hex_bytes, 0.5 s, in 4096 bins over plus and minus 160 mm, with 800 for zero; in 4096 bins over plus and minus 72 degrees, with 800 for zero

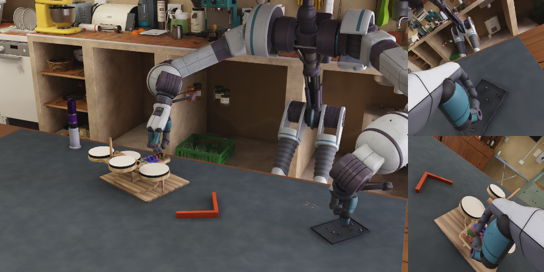R -156 692 1612, 0 100 -1, -40 0 -92, 3, tips 24 41 133, 27 75 135, 8 55 92. L 415 758 1229, 4 100 3, -3 3 -100, 0, tips 24 -45 133, 27 -72 136, 9 -54 93. Base. Camera 1547, 0 37 93, 100 0 0

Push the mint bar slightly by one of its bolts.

8037FE80D7FF80182AFA1800800800800800800800800800800800800800800800FFF800800800800800800800800800800800800
